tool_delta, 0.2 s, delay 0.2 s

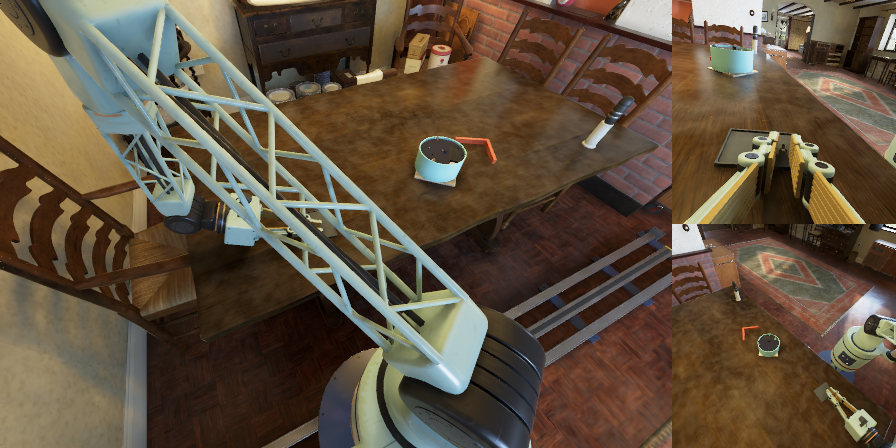R -68 643 484, 93 35 12, 13 0 -99, 17. Base. Camera 670, 0 79 61, 100 0 0

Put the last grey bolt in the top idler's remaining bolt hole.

R501501502499500501490
